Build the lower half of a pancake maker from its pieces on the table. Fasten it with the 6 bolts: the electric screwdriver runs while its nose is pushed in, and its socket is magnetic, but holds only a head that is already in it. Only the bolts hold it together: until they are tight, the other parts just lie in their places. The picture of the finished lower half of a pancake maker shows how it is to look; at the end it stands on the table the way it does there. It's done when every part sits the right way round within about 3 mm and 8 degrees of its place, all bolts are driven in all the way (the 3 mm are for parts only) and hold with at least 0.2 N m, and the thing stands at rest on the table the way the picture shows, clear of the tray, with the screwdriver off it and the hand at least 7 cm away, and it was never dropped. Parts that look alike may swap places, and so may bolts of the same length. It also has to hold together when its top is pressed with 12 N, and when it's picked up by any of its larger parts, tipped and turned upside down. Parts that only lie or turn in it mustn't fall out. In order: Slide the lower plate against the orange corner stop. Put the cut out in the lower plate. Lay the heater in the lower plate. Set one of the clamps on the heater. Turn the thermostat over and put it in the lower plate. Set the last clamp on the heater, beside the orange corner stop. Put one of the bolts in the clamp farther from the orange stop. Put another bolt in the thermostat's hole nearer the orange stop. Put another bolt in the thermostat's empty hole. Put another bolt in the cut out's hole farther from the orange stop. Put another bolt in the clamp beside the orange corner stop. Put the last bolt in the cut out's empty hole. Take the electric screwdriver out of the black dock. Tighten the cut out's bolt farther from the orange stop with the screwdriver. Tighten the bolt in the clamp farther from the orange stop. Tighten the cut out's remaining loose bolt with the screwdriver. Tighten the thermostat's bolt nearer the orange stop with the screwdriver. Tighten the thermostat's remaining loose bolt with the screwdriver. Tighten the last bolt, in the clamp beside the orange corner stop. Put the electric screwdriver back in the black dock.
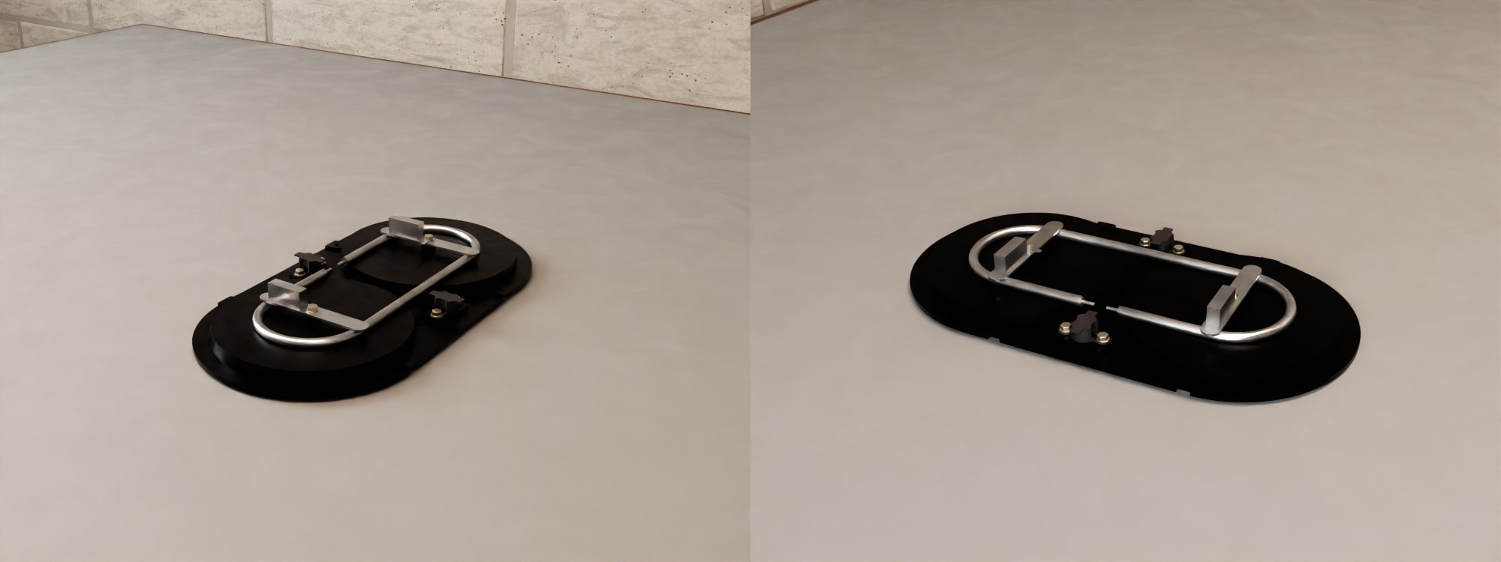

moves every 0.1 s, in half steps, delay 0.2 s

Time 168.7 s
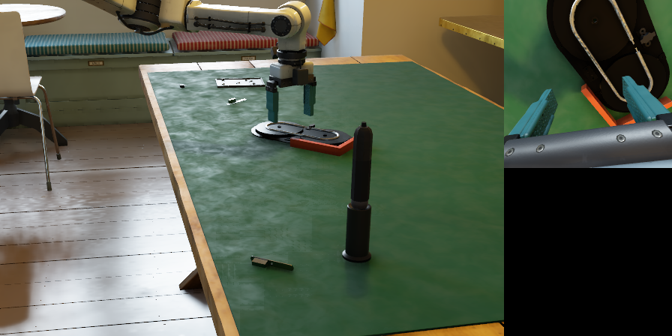C521 R522634686501600500590499544094e436571692

R493468403497570501500
R493472403497570501500
R490480404497570501500
R488490403498572499500
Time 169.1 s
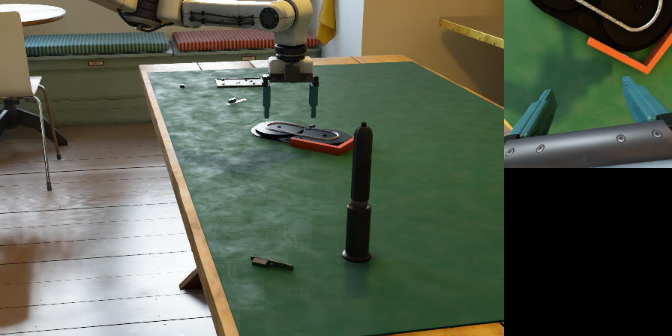C521 R521628666500600499600500494094e439568692

R488494403498570499500
R489498401499570502500
R491500402499570502500
R490502404499572502500
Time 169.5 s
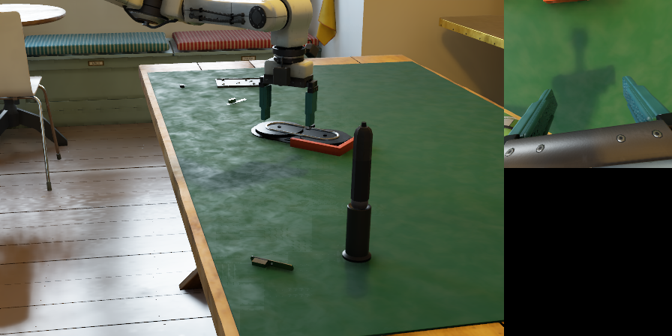C521 R519626648499600499587500451094e442567690

R490500404497570501500
R489500401497570501500
R488500403498570499500
R490500404500570500500
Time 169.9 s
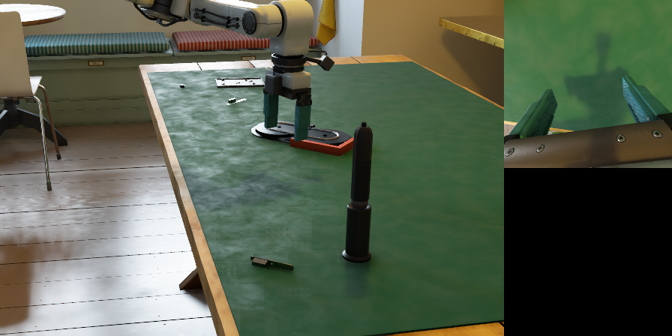C521 R517627628497600499552500414094e451564684

R490500404500570500500
R491500402499572502500
R491500402499572502500e545494438
R491498402500570500500
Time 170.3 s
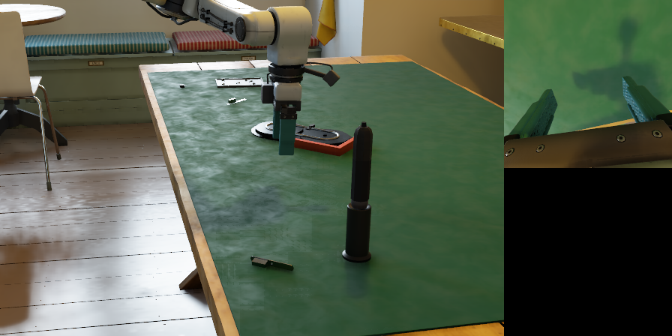C521 R515627608497600500503500400094e461562675

R489498401500570500500
R491498402500570500500
R491502402499570502500
R492506400499570502500
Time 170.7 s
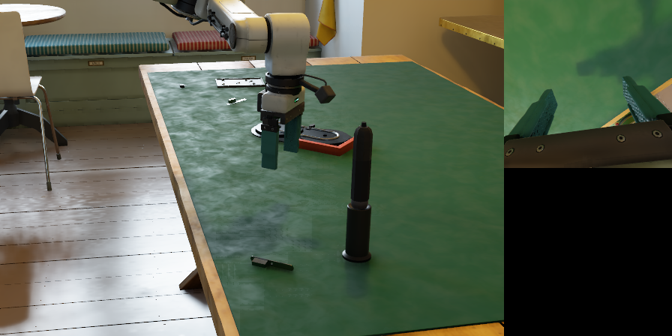C521 R513627587497600502453501412094e471559661

R489512401500570500500
R488520403500572500500
R489526408500572500500
R488530405500570500500
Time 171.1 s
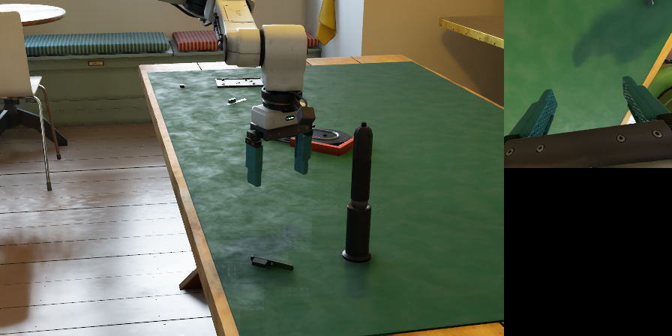C521 R511629564498600505412500452094e480557640

R488530405500570500500
R488528403500570500500
R491528408500568500500
R490532415501564498500
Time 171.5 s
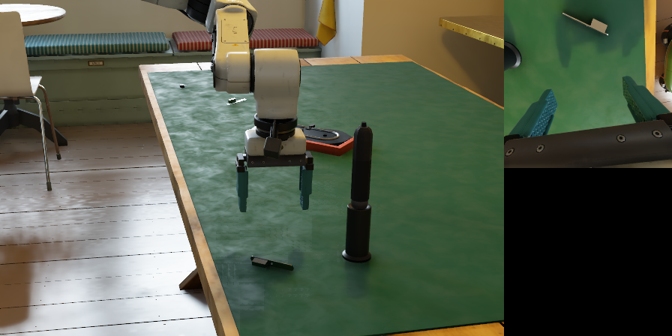C521 R510635547499600506400500495094e482557625

R492536428499554497500
R494536444498542499500
R499532465500526500500
R500526483500512500500
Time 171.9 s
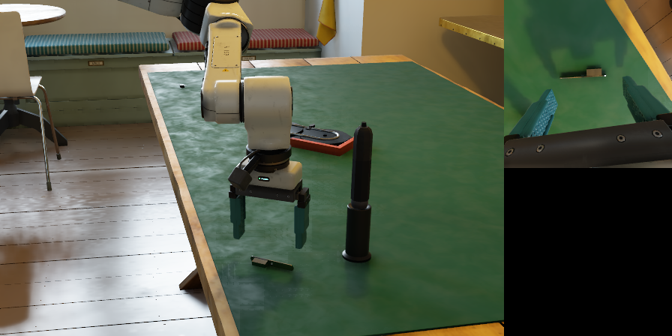C521 R508642530502600506407500537094e481558607

R500516496
hold
hold
R500500500
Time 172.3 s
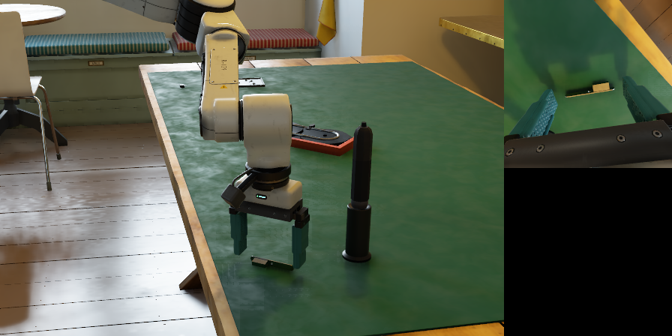C521 R508647527502600506410500544094e479561600

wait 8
R500500500500500500496
R500504500
R500508500
R500514500500502500497
R500516500
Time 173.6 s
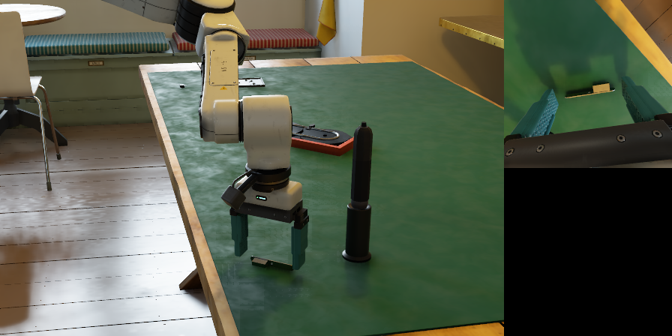C521 R508647527502600505410500544090e479561601

R500516500
R500510500
hold
hold
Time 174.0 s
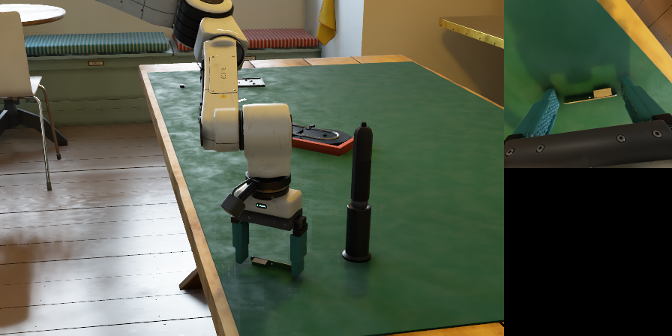C521 R508651527502600505411500545089e478563600

hold
hold
R500500500
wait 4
R498500499500500500497
R498500499500500500496
R500500500500500500509
hold
R500498500500500500497
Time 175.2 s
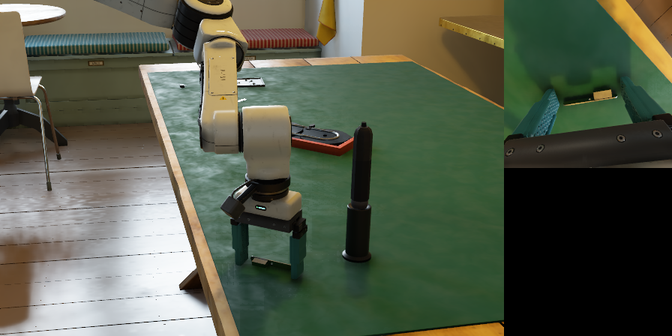C521 R508651527502600505411500545088e478563599

hold
hold
R500500500500500500497
hold
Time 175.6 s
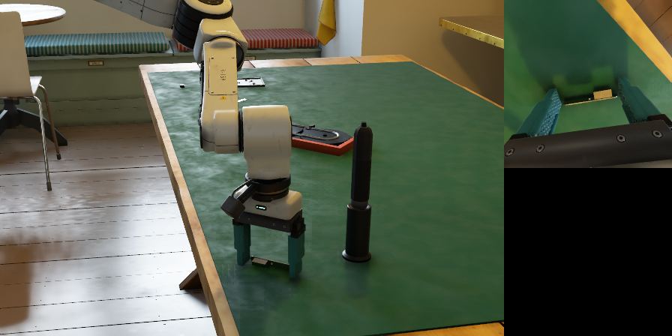C521 R508651527502600505411500545082e478563599

R500500500500500500497
hold
hold
hold
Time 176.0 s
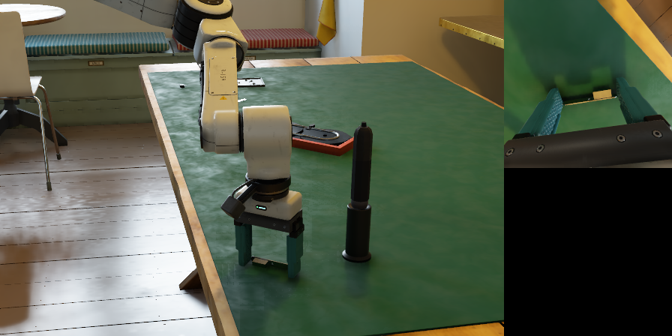C521 R508651527502600505411500545077e478563599

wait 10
R500498500
R500494500
R499488502
R500478511498498499500
R501466524497494501500
R504456545495488502500e516488564
R507450560495482502500
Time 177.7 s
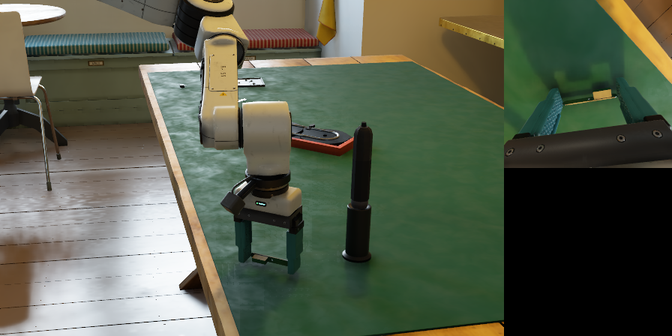C521 R508649528502600505410500545077e479562601

R509448581492478503500
R509448592492476503500
R508452600490474503500
R505458598490472505500
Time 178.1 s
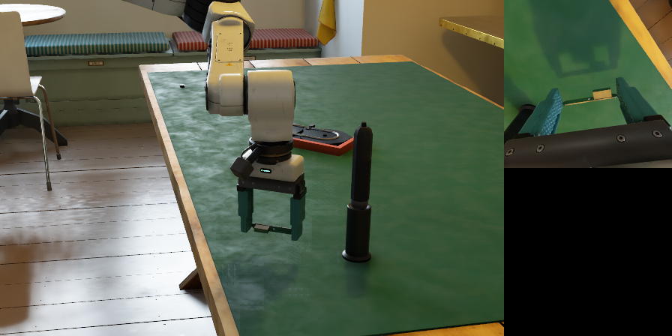C521 R509639540501600501406500534077e481558618

R507468604490470505500
R507478608489468502500
R508490611487464501500
R509498609487462501500e444520611
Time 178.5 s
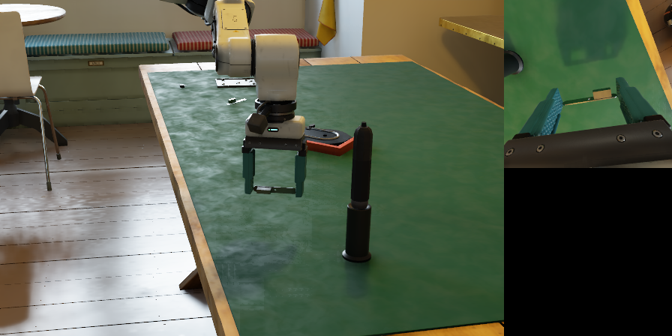C521 R511630560499600493401500514077e479556643

R512500608487462501500
R512498608487462499500
R511498609488462498500
R509500609486462497500
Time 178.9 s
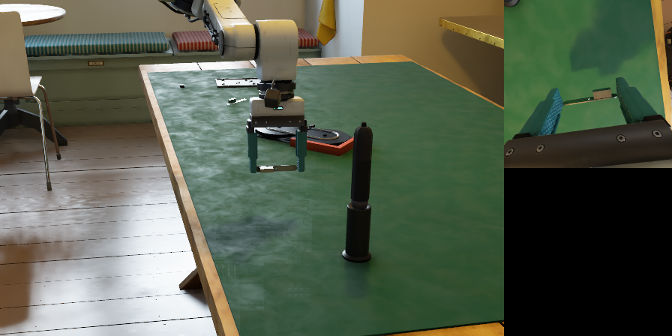C521 R512629583502599484401500488077e468559666

R509500609487462495500
R507502610487464495500
R505506607480466490500
R506514605473470485500
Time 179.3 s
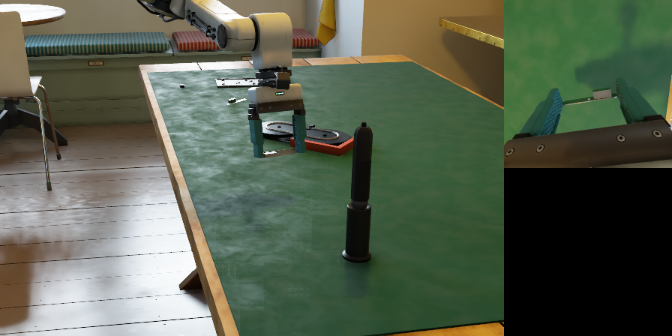C521 R514629609512596475409500458077e447562688

R507524604464476477500
R506534601456482470500e351576530
R507540597452486464500
R510542590451490461500
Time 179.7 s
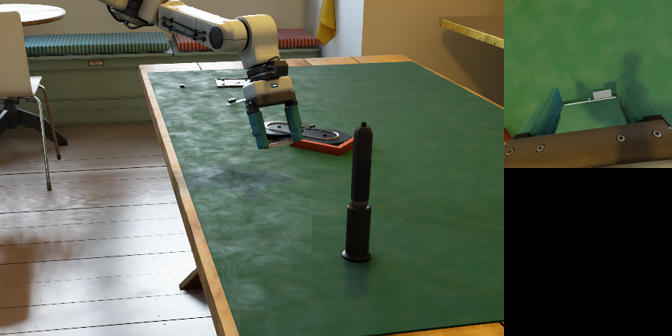C521 R515632628526589462418500442077e428570696

R510540583454490463500
R507538576458492464500e440578455
R505532558467494470500
R502528539476496478500
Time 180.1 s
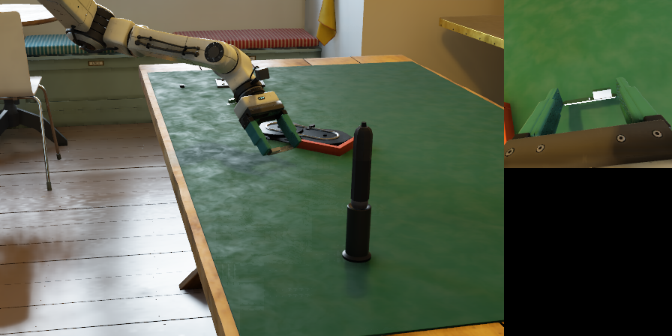C521 R517641647551561439424499436077e404584696

R500522522488498487500
R499516508
R500510500
R501506498
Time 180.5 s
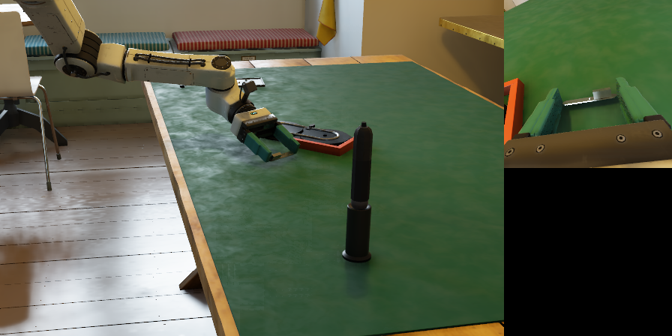C521 R517647657562539432426500433077e400597686

hold
R500502500
hold
hold
hold
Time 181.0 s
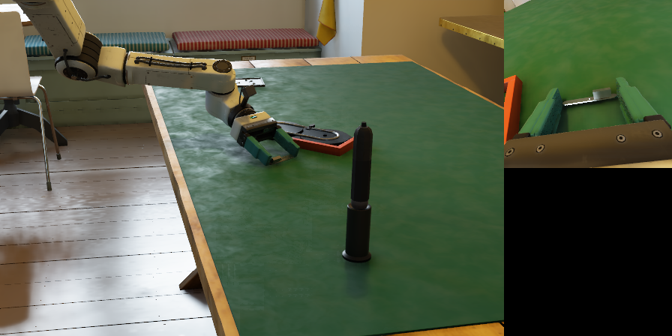C521 R517648657562539432426500433077e400598685

R500500500500500500516
hold
hold
hold
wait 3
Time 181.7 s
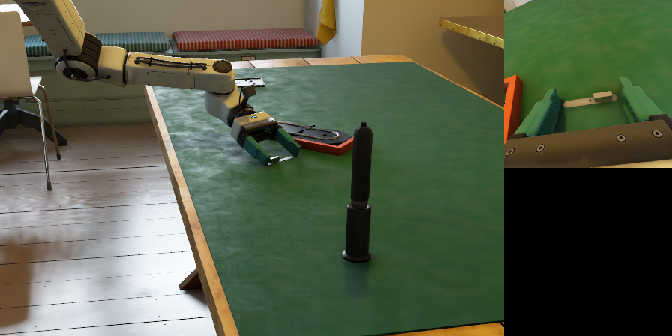C521 R517648657562539432426500433088e400598685

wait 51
R500494500
R500488500505498504500
R500484500511496511500
R498486499521494519460
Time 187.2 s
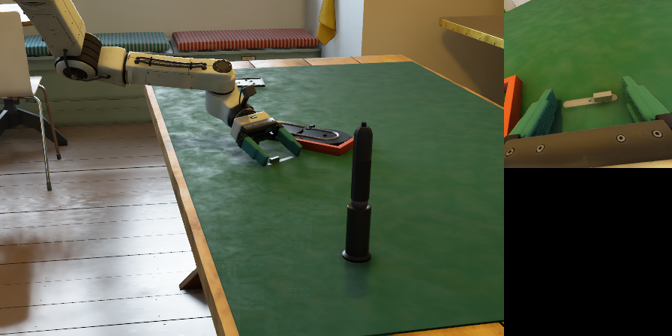C521 R517648657562539432426500433093e400598685

R498490499530492529460
R497492497537492536460
R495494496542490542460e552418542
R495496496543486545460
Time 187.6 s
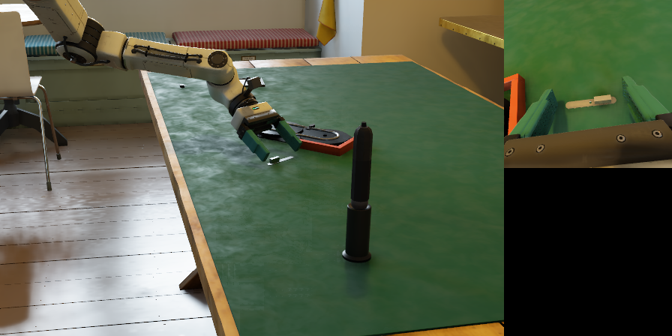C521 R517646657558556441429500430089e401587694

R497498501541480544460
R499498502535472542466
R497498501527462536500
R495500496518452531500
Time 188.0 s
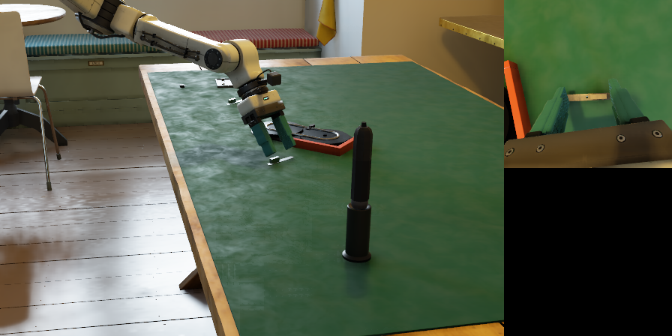C521 R516645656540585466435500424053e413573700

R494500498510444523500
R494500498506436517500
R494500500505434515500
R493500497502434516500
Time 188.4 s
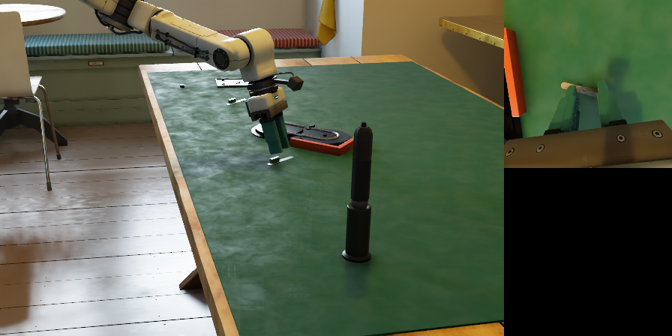C521 R515645656525596491469500405028e425573696

R494500498501432515500
R495500496498432516500
R494504498495434518500
R494506498495436518500
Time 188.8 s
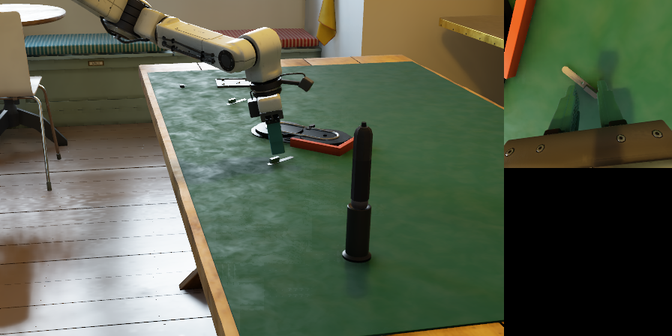C521 R514645656516599502517500401028e429577691

R494506498494444515500
R494504498494454510500
R496502499495466507500
R497502497496478505500
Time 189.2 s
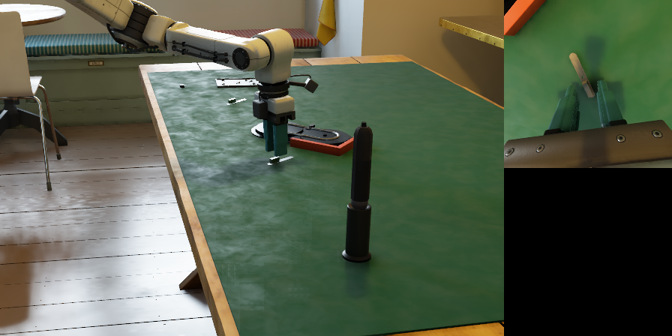C521 R513646655504600503553500415028e432580688

hold
hold
R500500500
hold
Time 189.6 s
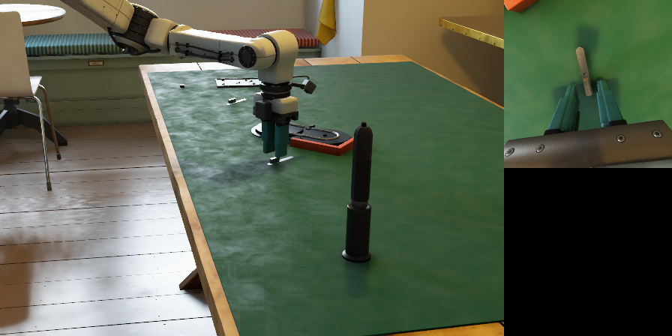C521 R512646655500600500567500426028e433582686

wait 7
R500500500500500500492
R500502500
R500508500
R500514500
R498518499
R500516500500498500500
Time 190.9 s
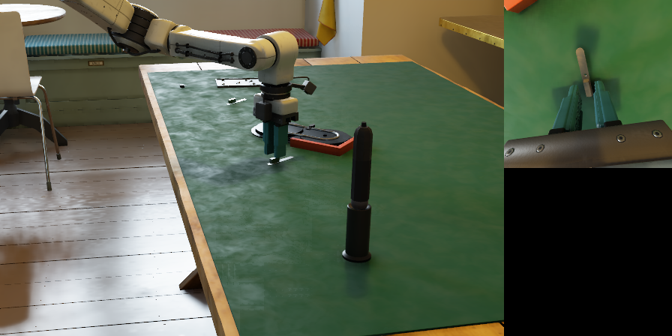C521 R513647655500600500567500426020e433582686

R499512502
hold
hold
hold
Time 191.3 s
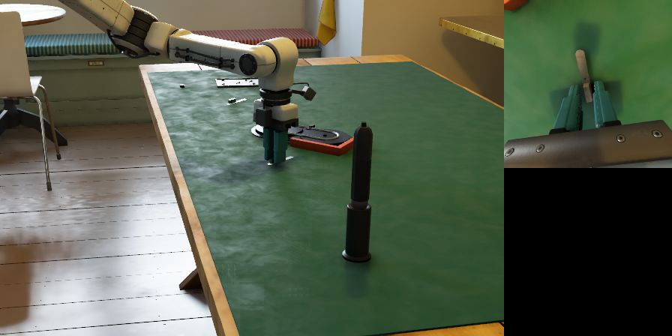C521 R512651655500600500567500426020e433584685

hold
R500500500
hold
R500500500500500500480
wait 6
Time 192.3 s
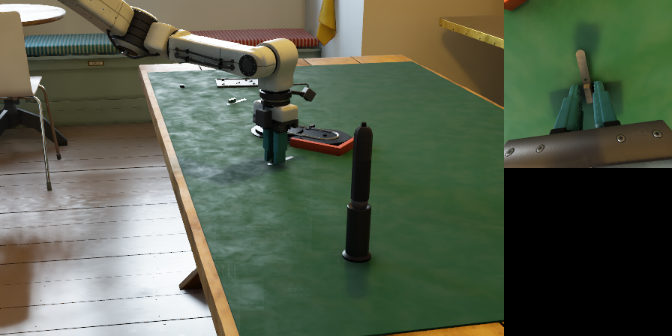C521 R512651655500600500567500426011e433584685

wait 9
R500496500
R498492499
R498484499500502500500
R499476502500504500500
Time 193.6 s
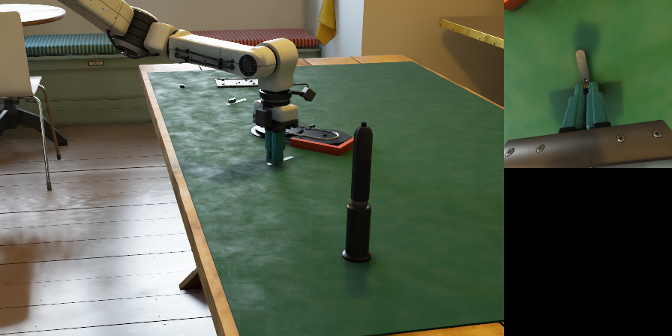C521 R513650655500600500567500426006e433583686

R502468507500510500500
R504464517500522500500
R504462527500538500500
R504464538499552502500
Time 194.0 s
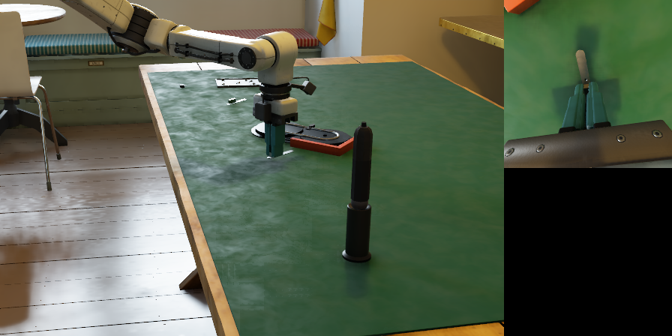C521 R512646656500600500565500424006e433581687

R504466545499560502500
R507468548500564500500
R506472550500568500500e496462522
R505478553500568500500
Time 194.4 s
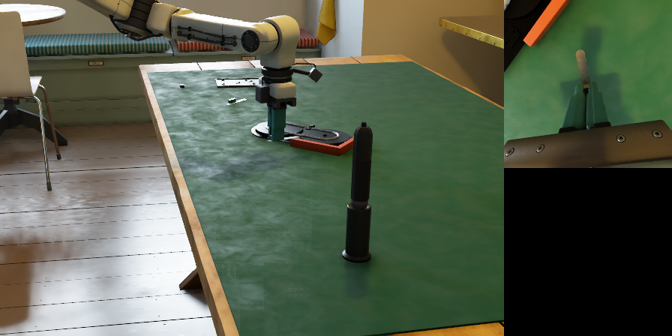C521 R514638664500600500530500405006e433570693

R505484553500568500500
R506492552500568500500
R506496552500570500500
R506498552500570500500
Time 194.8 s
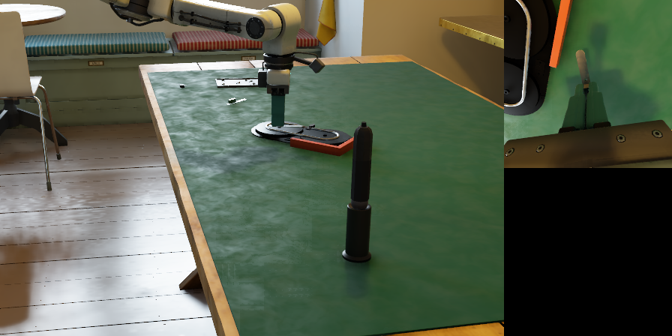C521 R515634675500600500482500402006e433563697

R506500552500568500500
R506502552501568498500
R506500550501568498500
R506498550500570500500
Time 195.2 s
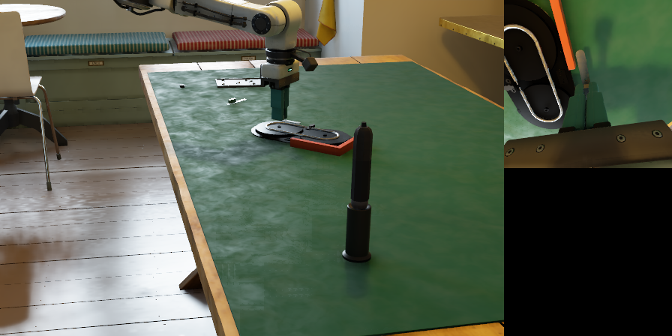C521 R516634684499600500442500419006e433559698

R505500549500570500500
R504502551500568500500e504492501
R503502553500568500500
R506504550500570500500
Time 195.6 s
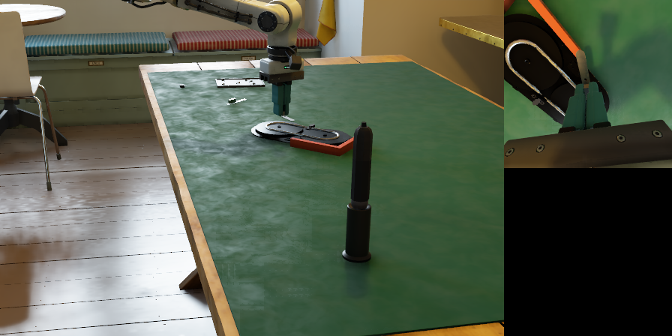C521 R517634695500600500410500456006e433555699

R506508550500570500500
R506514550502568501500
R505516549503566499500
R503514542501560498500
